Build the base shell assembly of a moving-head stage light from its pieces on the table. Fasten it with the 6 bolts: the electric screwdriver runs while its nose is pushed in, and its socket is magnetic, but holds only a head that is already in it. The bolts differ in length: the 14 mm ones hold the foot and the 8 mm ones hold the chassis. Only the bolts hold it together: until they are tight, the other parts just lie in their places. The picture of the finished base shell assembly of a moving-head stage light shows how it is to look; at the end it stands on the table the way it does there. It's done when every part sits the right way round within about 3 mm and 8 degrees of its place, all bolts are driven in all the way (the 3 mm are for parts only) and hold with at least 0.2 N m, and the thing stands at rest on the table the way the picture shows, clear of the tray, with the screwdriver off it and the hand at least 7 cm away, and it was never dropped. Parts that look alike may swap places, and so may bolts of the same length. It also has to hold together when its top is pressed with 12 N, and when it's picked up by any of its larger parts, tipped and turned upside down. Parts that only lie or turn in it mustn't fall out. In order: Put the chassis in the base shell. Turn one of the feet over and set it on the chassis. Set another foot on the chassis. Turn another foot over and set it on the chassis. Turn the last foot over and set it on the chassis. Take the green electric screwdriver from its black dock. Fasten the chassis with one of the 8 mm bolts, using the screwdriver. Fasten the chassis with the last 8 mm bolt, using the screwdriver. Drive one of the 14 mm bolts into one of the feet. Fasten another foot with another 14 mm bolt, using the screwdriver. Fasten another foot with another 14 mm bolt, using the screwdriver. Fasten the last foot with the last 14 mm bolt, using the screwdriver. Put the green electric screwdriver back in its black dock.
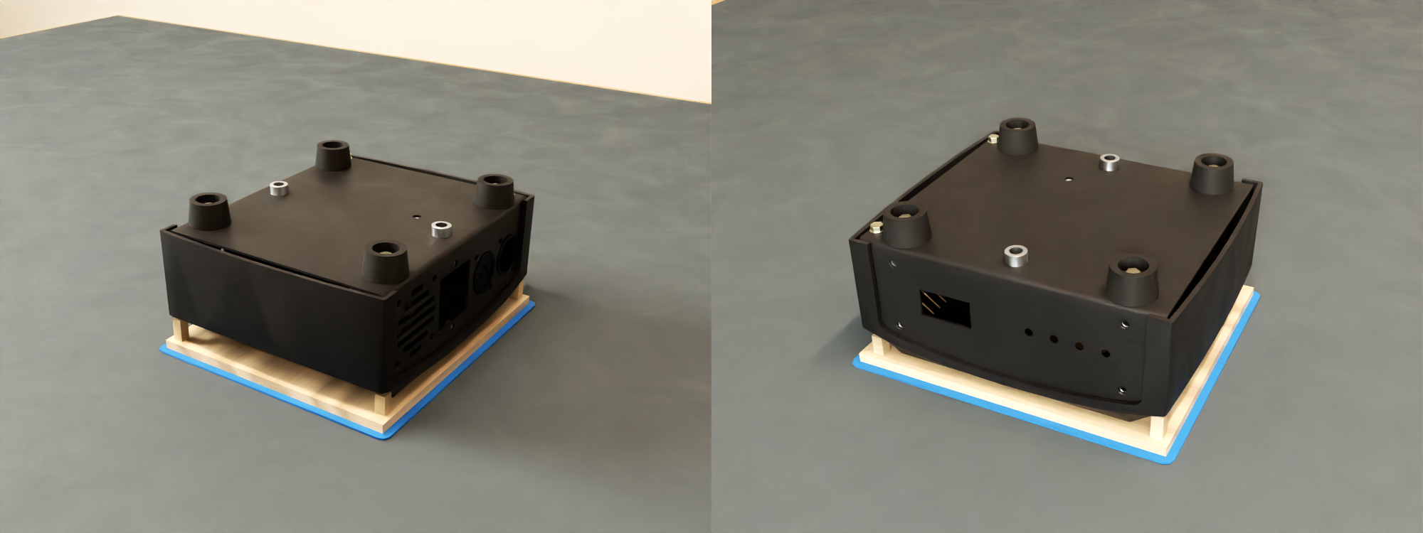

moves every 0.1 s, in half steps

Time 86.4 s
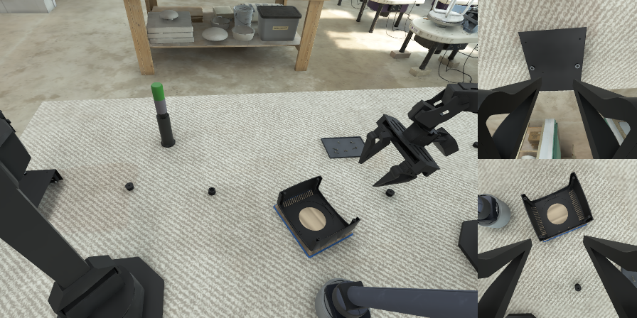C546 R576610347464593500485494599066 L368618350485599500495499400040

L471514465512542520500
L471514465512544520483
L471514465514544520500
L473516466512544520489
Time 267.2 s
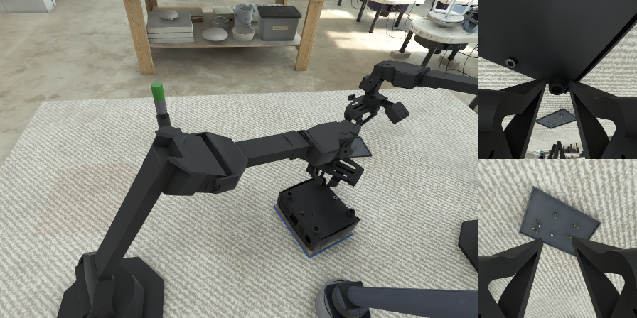C546 R598635415504600506580493559037 L562637363514596524423495563029

R486528486500418500500 L509416505504500489500
R485530483498416499495 L503402508505498487504
R485532483498416499500 L486402509499494485500
R487534484498416499500 L461408511493488484500
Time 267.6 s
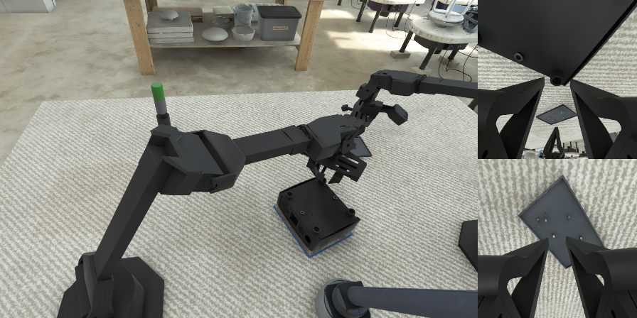C546 R596641412502600506537494593022 L561631362514596523422497563033

R487530484500420500500 L431410516485480479500
R488526487500428500500 L407414519479474477500
R491518490500446500500 L392414518473468475500
R492512493500462500500 L384416517472466472505
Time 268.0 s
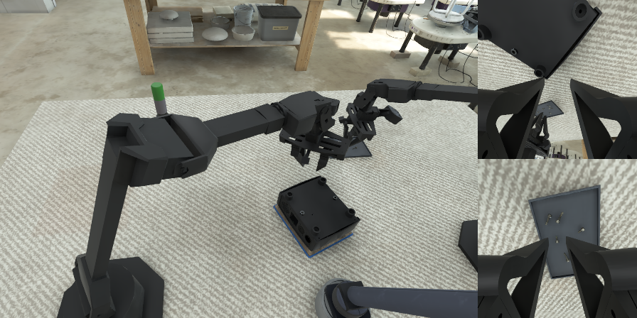C546 R595647410501600505495495600022 L549622365520597514415510552033

L380420509470466473500
R494498498501490503500 L378422504470466473500
L381426503470466473500
L382430501469464471505
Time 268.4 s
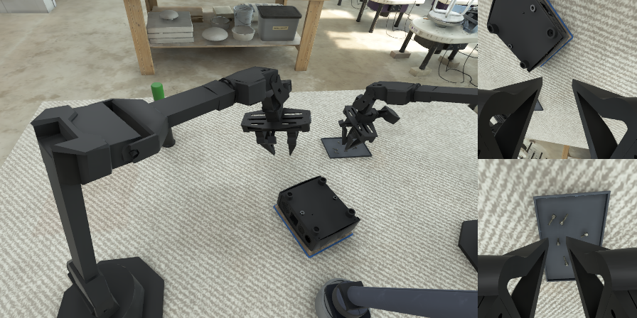C546 R595648410500600505486495599022 L529614367531595501409529531038

L379436502469464471500
L376442503467462470503
L371448506465460469500
L369452507463458468503
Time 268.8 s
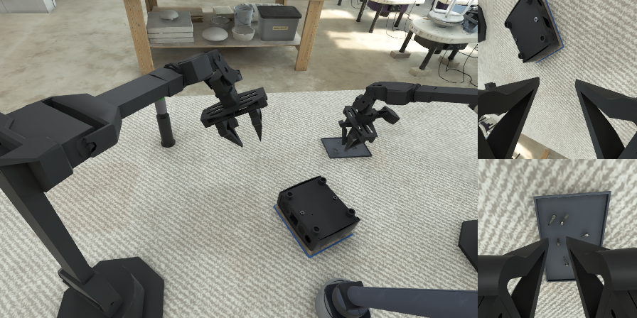C546 R595648410500600505486495599022 L509607368545589490411545503046

L365456510463458468500
L365460512463458468503
L366470514460456470500
L369476518458456469503
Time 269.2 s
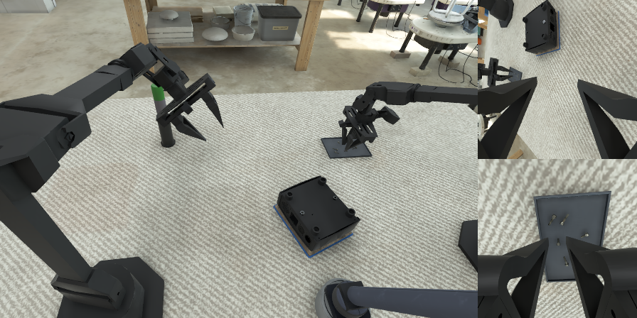C546 R595648410500600505486495599022 L487604371561577483422555470052

L371474523458456469500
L373474528458456469500
L373472530458454469500
L374472537461452468500
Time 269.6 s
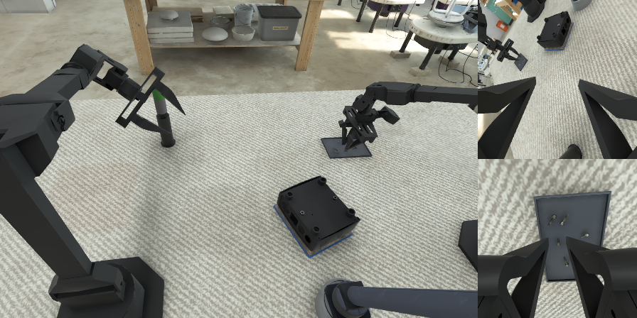C546 R595648410500600505486495599022 L466601375577562484443555438055

L377482546457450466500
L385492558455448466504
L399510577454444463500
L416526594454442463500
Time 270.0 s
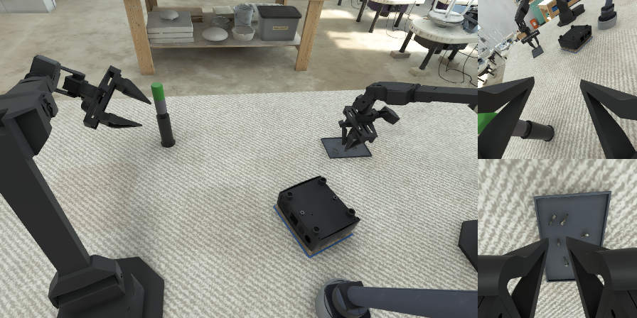C546 R595648410500600505486495599022 L447602383590543495476541412059

L438540609456444464497
L456546618457446466500
L478546616464452471500
L493540607469458475500
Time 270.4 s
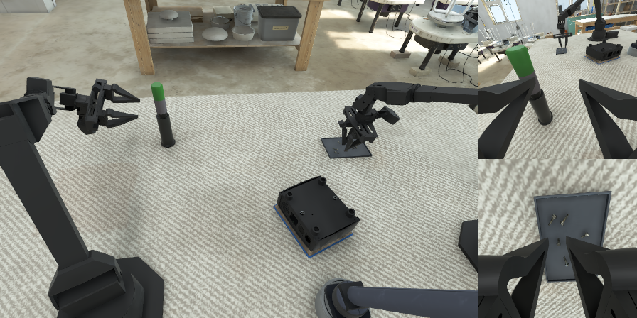C546 R595648410500600505486495599022 L438611400595526514510515402056

L502528584479468481500
L506514562488480487500
L504500538497488492500
hold
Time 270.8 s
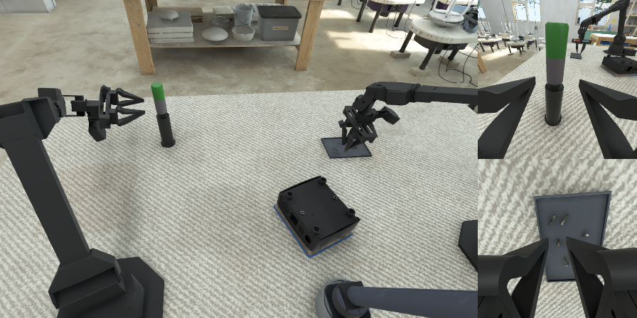C546 R595648410500600505486495599022 L439616409595520524525502403056

hold
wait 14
L502484507
L509478504506500500500
L518474503508500501496
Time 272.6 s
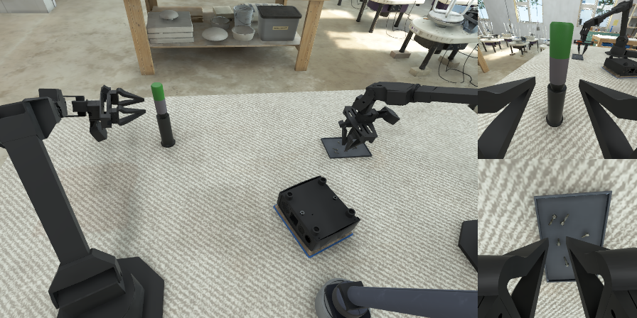C546 R595648409500600505486495599022 L439617411595520526526501404056

L534474507
L546474509508500501495
L551476513
L550480515508500501497
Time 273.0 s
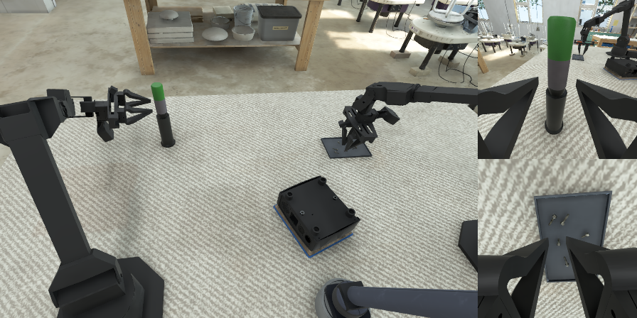C546 R595648409500600505486495599022 L444618412595519526526501404048

L544490513504500500500
L538498513503500499500
L531500510
L522498509
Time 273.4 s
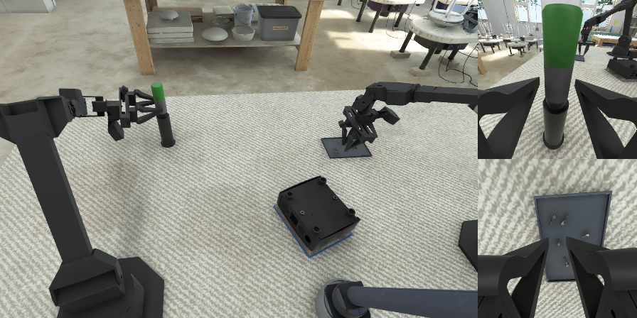C546 R595648409501600505486496599022 L450619414595519526526502403045

hold
L507494503503498499503
hold
L504492501503498499496
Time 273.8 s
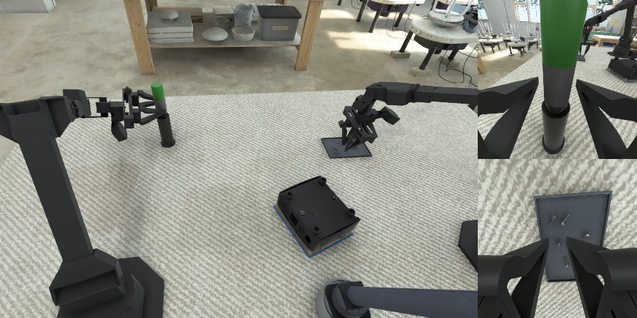C546 R595648409501600505486496599022 L452619414595519526526502403048

hold
L503488503503500499460
L503488503502500501460
L503488503502500501465
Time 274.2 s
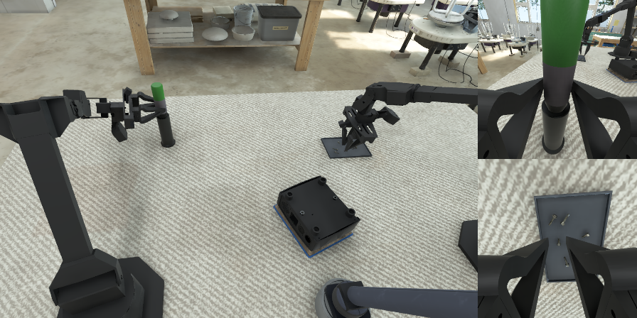C546 R595648409501600505486496599022 L452620414595519526526502404032

hold
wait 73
R495488502503500503497
R495492502 L504470501506500500500
R495496502504502501490 L501444503512500502500
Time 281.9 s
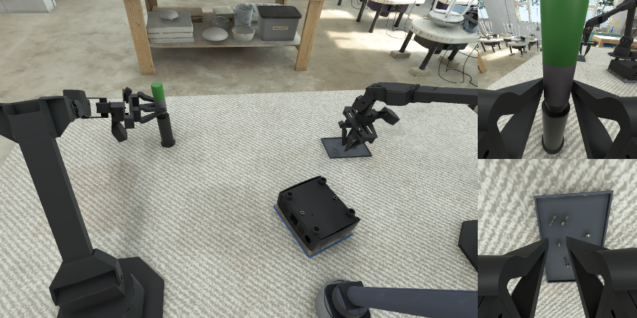C546 R595649409500600505486496599022 L452620414595519526527501404032

R497502503504506501500 L501416503514500503500
R496510505502508501500 L502390501
R496514505501506503500 L502366501
R496514505501504503496 L503356499
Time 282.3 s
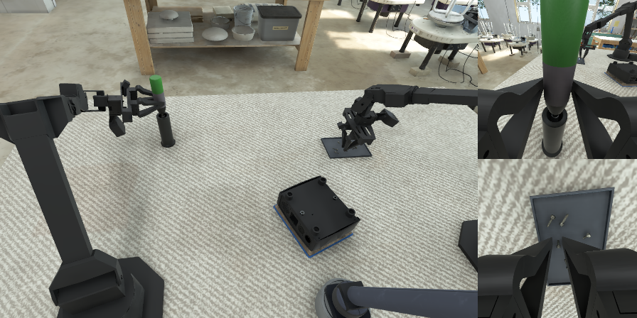C546 R595651410501600505489495599012 L452612414594519527527501404032

R496510505 L503352497
R499508504 L506348496514502503500
R499506502 L511352494
R499502502502502501500 L518358492
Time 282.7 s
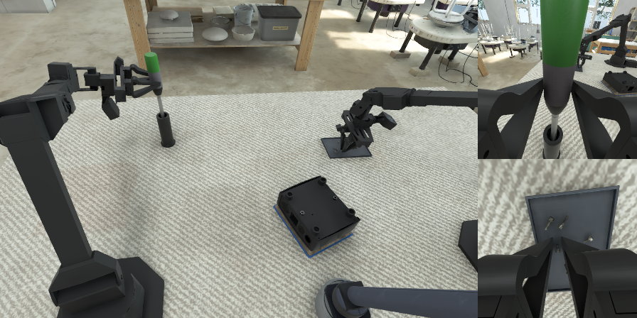C546 R595653410500600505490495599010 L452596415594520527527501404032

R499500502 L536376484
R499496504502502501490 L558398478511504500500
L583418470511506500500
L601436466511508500500
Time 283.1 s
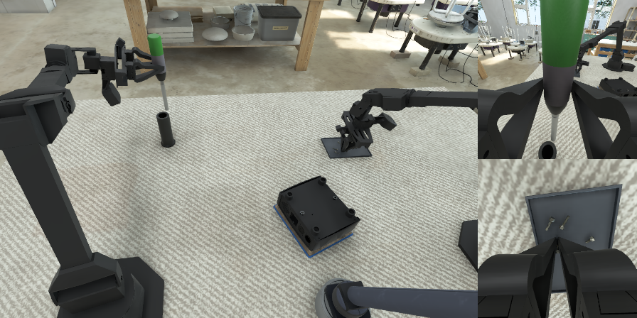C546 R595653410501600505491495599002 L456586413594520526526502403032

L613446463509510499500
L617450460510510497500
L617450458510508497500
L613450458510508497500
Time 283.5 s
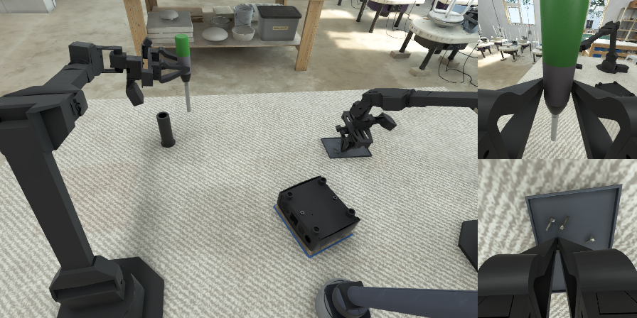C546 R595653410501600505491495599002 L476584408596521520520502402032

L611450457510508497500
L611450457508508495500
L611450457508508495500
L611450457508508495500
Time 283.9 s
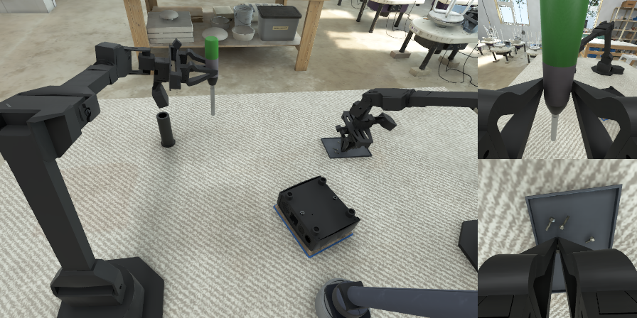C546 R595653410501600505491495599002 L493582403597521515515502401032

L610446459510508495500
L608440460511508494500
L608444465509506493500
L609458469507506494500
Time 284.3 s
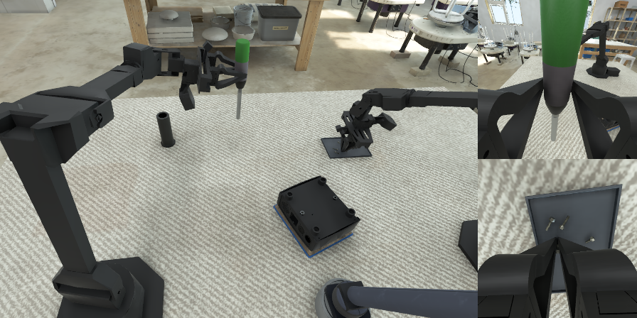C546 R595653410501600505491495599002 L511581398597520510510502401032

L612460471506508496500
L613460469507508494500
L613462469505508493500
L613464469505508493500
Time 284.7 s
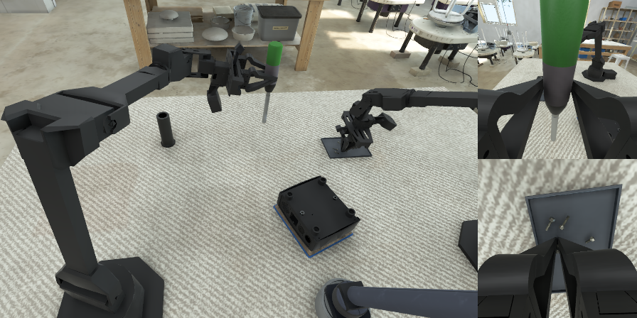C546 R595653410501600505491495599002 L528580393598520506505503400032

L612460471504508495500
L610460470507508494500
R500496504 L611458468507508494500
L612460466507508494500
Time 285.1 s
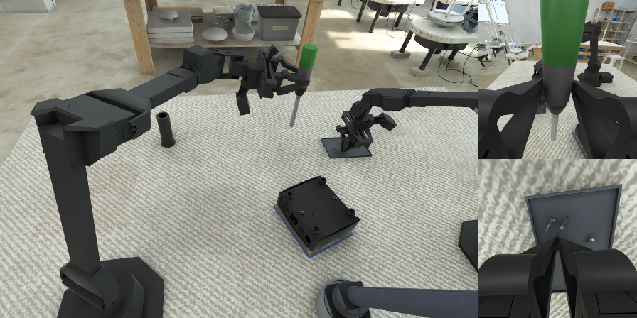C546 R595653410501600505491495599002 L544579389598520502501503400032

L612458466504508495500
L611458468507508494500
L604456470507506494500
L596456473507506494500
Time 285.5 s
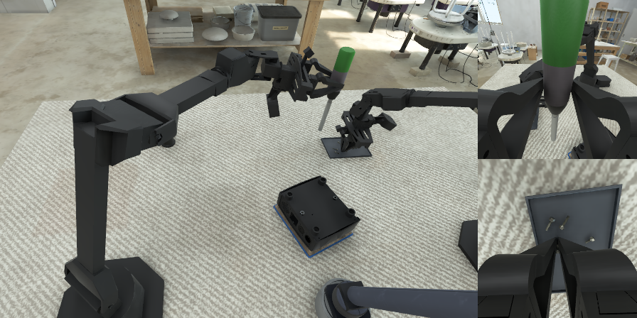C546 R595653410501600505491495599002 L564577383598520497496503400032

L578456477
L559460482505504493500
L535462488
hold
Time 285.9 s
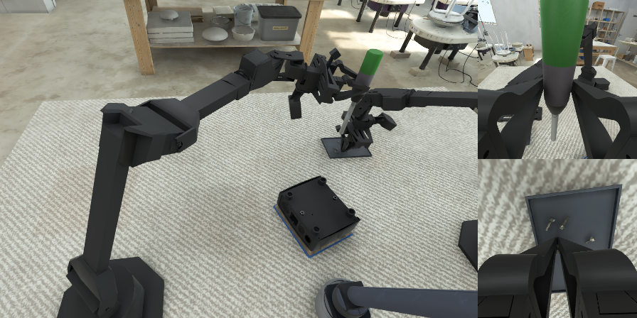C546 R595653410501600505491495599002 L575576379598520494493503400032

L504462500
hold
hold
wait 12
R498484506503500503500 L499468497
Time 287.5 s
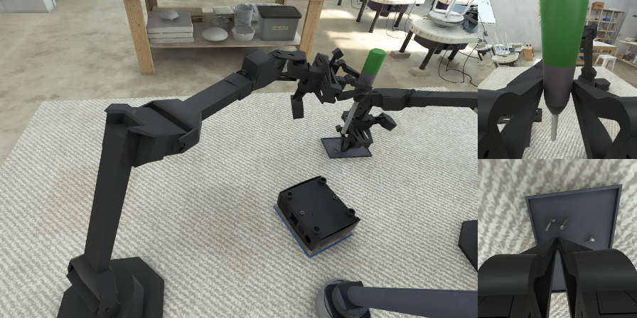C546 R595653410501600505491495599002 L576576380598520494493503400032

R494462510505500504500 L499472497
R489444511506504507500 L499478497502500494500
R488430508505508510500 L499482497501500496500
R483422506501520513500 L499486497
R479420498493532517500 L500486496
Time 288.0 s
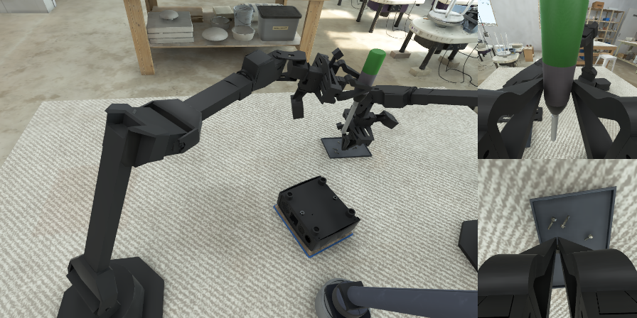C546 R594650409500600504494496600002 L576576380598520494493504400032

R474432490483546517500
R471450480475558516500 L500482496
R466460472466566515500
R462464466461568513500
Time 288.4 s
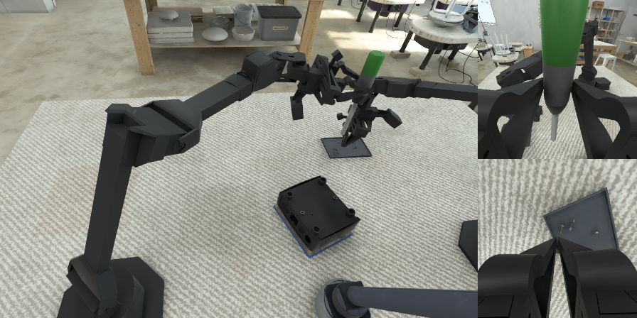C546 R591644405493599491525510596002 L576577380598520494493504400032

R461466461457568511500
R460462461453566510500
R462462460450564506500
R463462458447562503500
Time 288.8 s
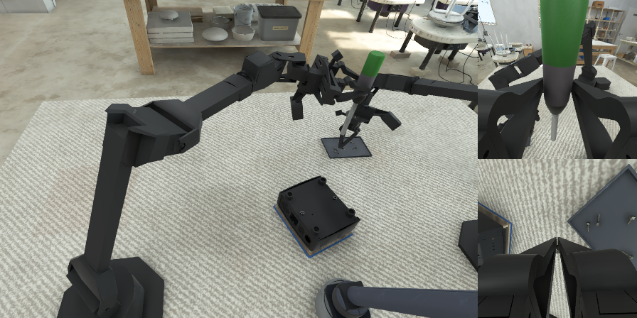C546 R585641398482594470558534574002 L576577380598520494493504400032

R465462458444560500500
R465460458443558497500
R466456461440554494500
R467452464439550491500
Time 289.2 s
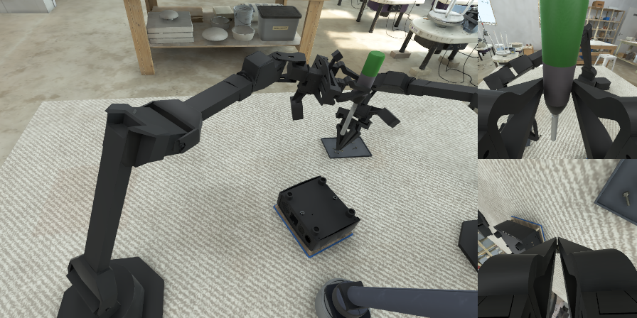C546 R580637390472581449579550535002 L576577380598520494493504400032

R469448469439546491500
R472446472439542491500
R475444477438540489500
R478442481434536487500
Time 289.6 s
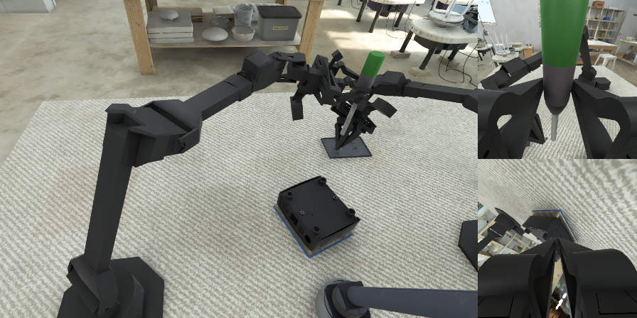C546 R576631384462563432588547495002 L576577380598520494493503400032

R481444484433532485500
R484446487431528484500
R488450493432524482500
R490452498430520481500
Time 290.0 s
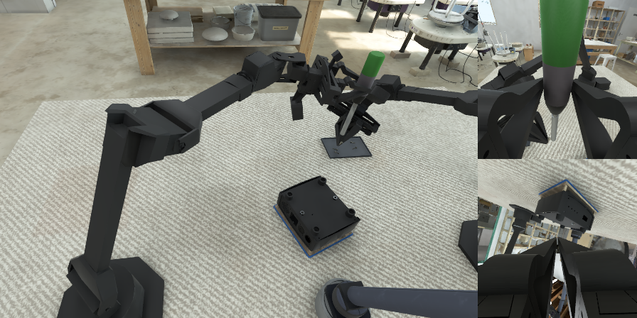C546 R574625381455538419589527464002 L576577380598520494493503400032

R492456499434516483500
R493460495440512483500
R491458490455508489500
R489450485472506495500
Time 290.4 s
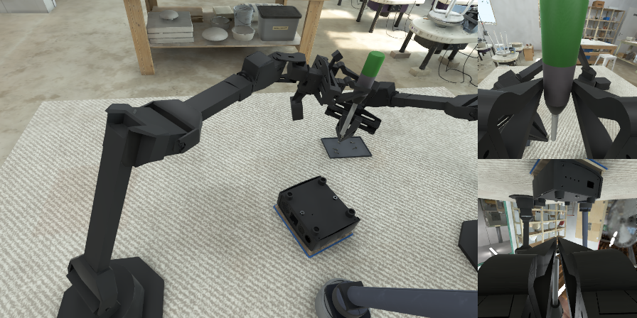C546 R573620380452515414587501451002 L576577380598520494493503400032

R488452482487504501500
R488458482496502505500
R491458486
R493460491
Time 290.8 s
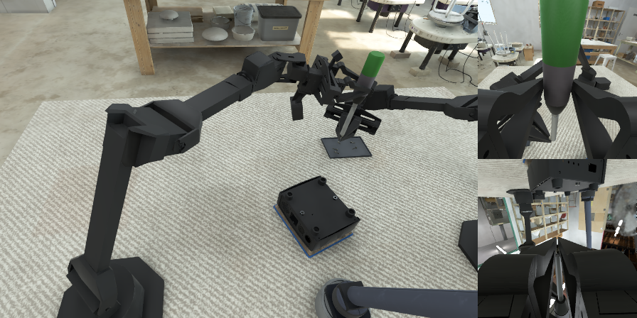C546 R571618378451508414586495450002 L576577380598520494493503400032

hold
hold
hold
hold
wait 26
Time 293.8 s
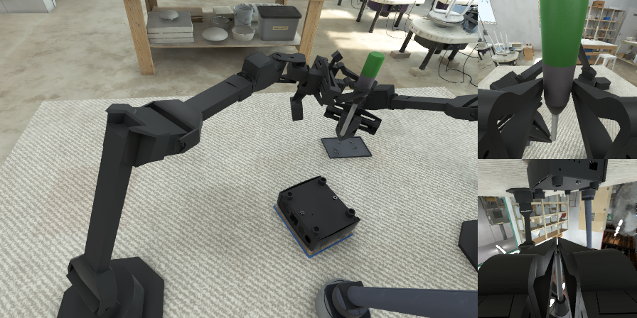C546 R571617378450508414586495450002 L576577380598521494493503400032

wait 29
R500476500502500505500
R502490501499500504500
R502486501
R500476500502502505500
R497470497504502506500
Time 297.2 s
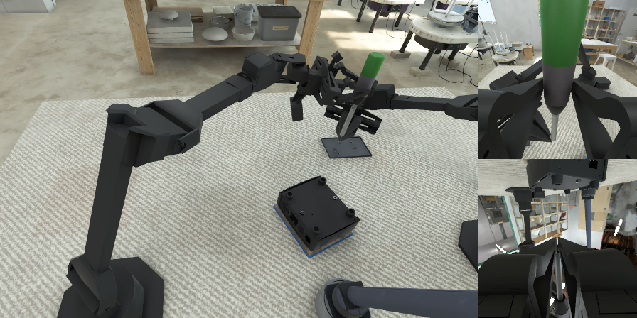C546 R571617378450508413586495450002 L576578380598521494493503400032

R496466494
R494462493
R494456493
R494456493
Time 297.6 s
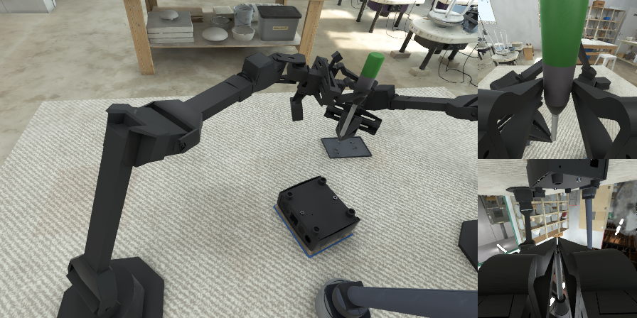C546 R571617377450507414586495449002 L576578380598521494493503400032

R495456492
R495456492
hold
R494458493
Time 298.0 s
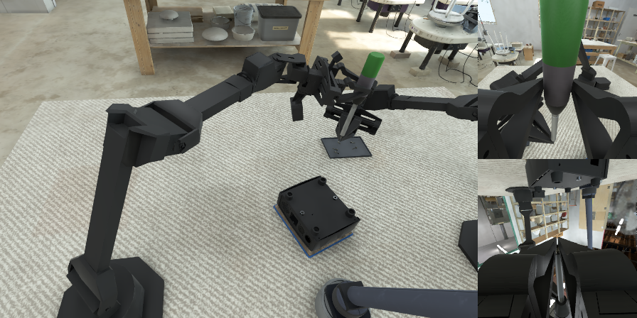C546 R570616377450507414586494450002 L576578380598520494493503400032

R496458494507500509500
R496458494
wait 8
R495456496
R496454499512500507500
R496452500519500505500
R497450503527502502500
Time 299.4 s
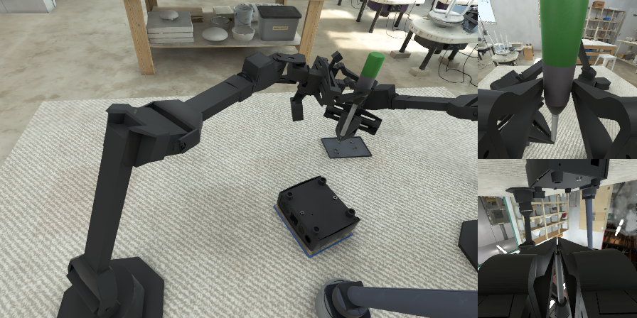C546 R570616376450509414586495450002 L576578380598520494493503400032

R496450505531502497500
R496450505534502496500
R496450505534502496500
R496448505533500498500
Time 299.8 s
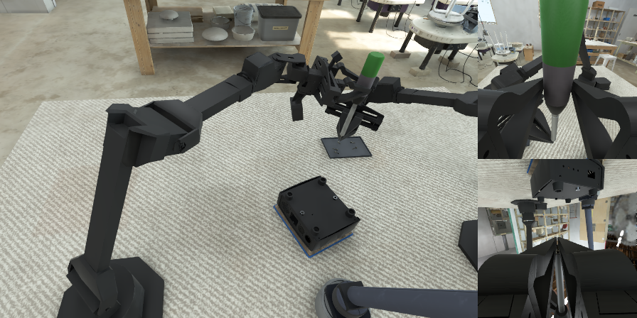C546 R571617377451524416586495448002 L576577380598520494493503400032

R495448502528500500500
R495446502525500503500 L500474496501500496500
R494444500 L500478496
R493434497513500511500 L500488496501500498500
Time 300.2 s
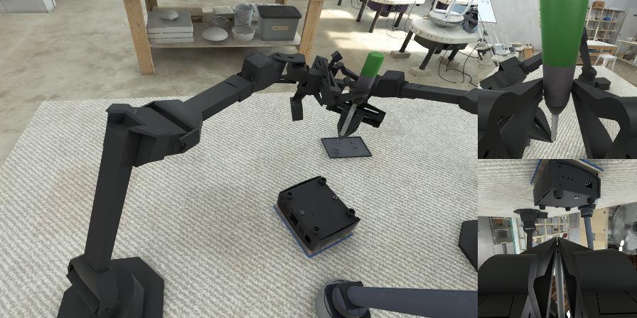C546 R571616378453534419586496448002 L576577380598520494493503400032

R491420495509500516500 L501508498499500502500
R491412495508500518500 L503518499499500504500
R492416493 L503514499
R492430493507500516500 L501504498499500502500
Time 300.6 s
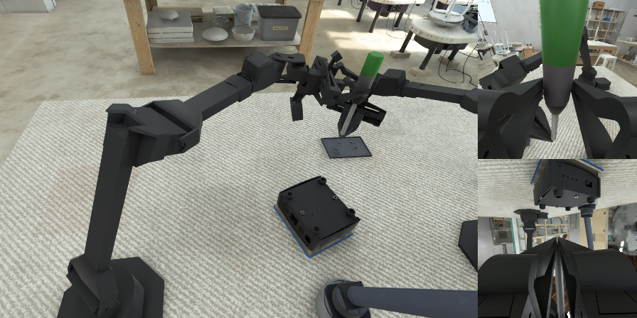C546 R571616378453534419585496448002 L576577380598520494493503400032

R493454495505500510500 L500488496501500498500
R495474496502500505500 L500476496503500497500
R495486496 L500474496
R495490496501500503500
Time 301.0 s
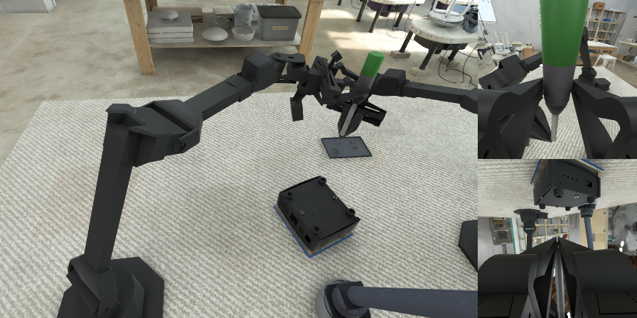C546 R571615378453534419585496448002 L576577380598520494494502400032

R495490496
L500472496504500495500
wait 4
R497488497501500503514
R497492497501500503512
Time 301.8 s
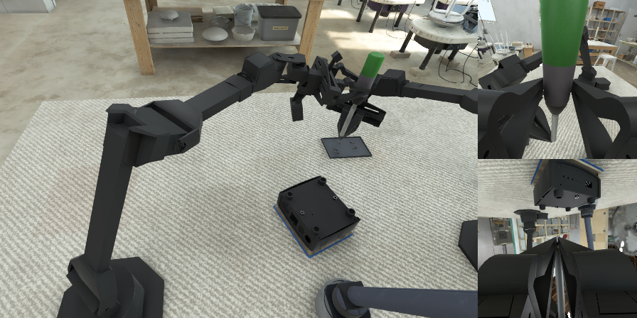C546 R571616378453534419585496448002 L576578380598521494494502400032

R496494499
R496494499
R497492501501500503494
R502486507503500503500
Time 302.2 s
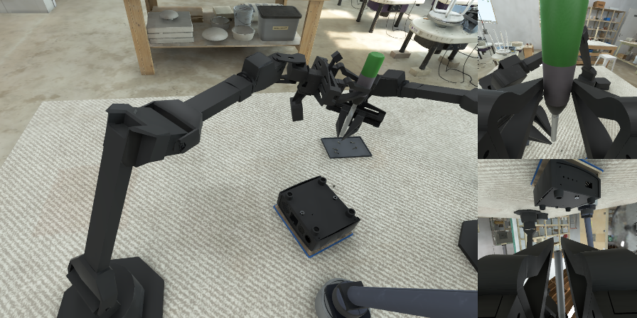C546 R571616378453534419585496448006 L576578380598521494494502400032

R505482515502500505511
R513486528503500503500
R517490534503500503514
R519494535
